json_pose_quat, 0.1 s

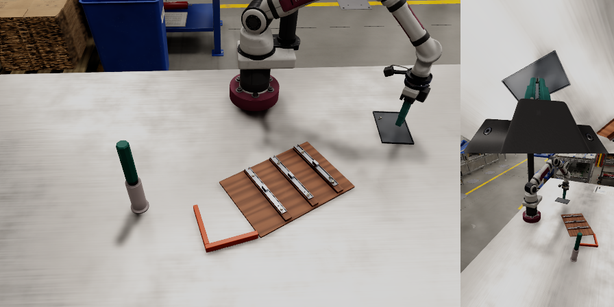R 193 438 799, 0 0 -100, 76 -65 0, 6. Camera 1082 -115 1591, -70 2 -72, 3 100 0
{"arm": {"position": [0.193, 0.438, 0.799], "rotation": [0.000, 0.907, 0.421, 0.000], "gripper": 0.006}}

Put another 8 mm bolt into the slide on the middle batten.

{"arm": {"position": [0.235, 0.421, 0.810], "rotation": [0.004, 0.853, 0.521, -0.004], "gripper": 0.000}}
